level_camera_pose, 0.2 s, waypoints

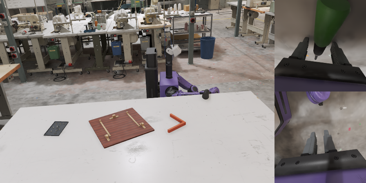R 644 1201 1967, 0 100 0, 99 0 12, 22. L 662 1545 2174, 9 89 45, -98 0 20, 62. Base. Camera 1562, -3 43 90, 100 7 0
R661800742500600500599500512022 L665886793509589545402500520062 B500500500

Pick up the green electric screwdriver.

L666886793509589545402500520022
